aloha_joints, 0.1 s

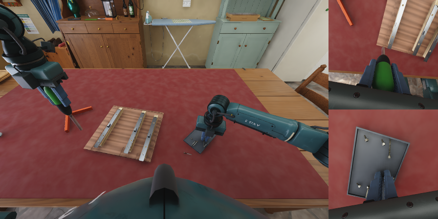R joints 56 43 -74 102 -115 87 72, 437 -190 18, 1 0 -100, -28 -96 0, 7. L joints 99 68 -82 109 -81 105 34, 409 325 271, 0 0 -100, -15 -99 0, 31. Torso joints 361. Base. Head 0 45. Camera 111 0 531, 71 0 -71, 0 -100 0
[1.729, 1.179, -1.424, 1.904, -1.413, 1.826, 0.597, 0.28, 0.982, 0.754, -1.285, 1.773, -2.002, 1.521, 1.251, 0.06, 0.361, 0.000, 0.000, 0.000, 0.000, 0.784]

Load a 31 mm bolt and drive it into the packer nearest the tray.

[1.731, 1.179, -1.423, 1.904, -1.412, 1.828, 0.598, 0.00, 0.988, 0.734, -1.286, 1.747, -2.004, 1.522, 1.246, 0.06, 0.361, 0.000, 0.000, 0.000, 0.003, 0.784]
